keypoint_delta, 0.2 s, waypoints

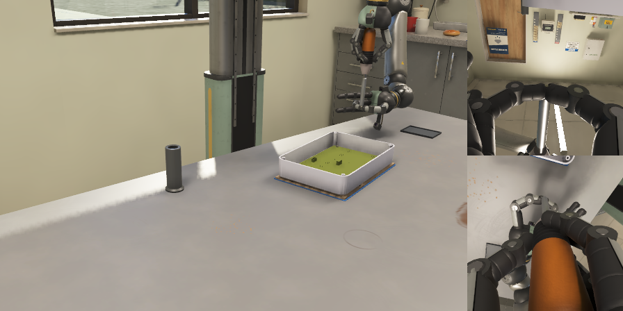R 403 227 1440, -5 100 3, -93 -5 37, 29, tips 0 -19 144, 23 6 146, 0 28 145, -23 6 146. L 394 386 1441, -76 0 -65, 65 0 -76, 0, tips 0 9 129, 23 -78 145, 0 -6 131, -23 -77 145. Base. Camera 514, 0 35 94, 100 -1 0

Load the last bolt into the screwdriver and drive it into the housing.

R500498500487500506514501495t500524489i500491496m500478492r500492496 L500501500504500496498500503t500498499i500500500m500504498r500500500 B500500500
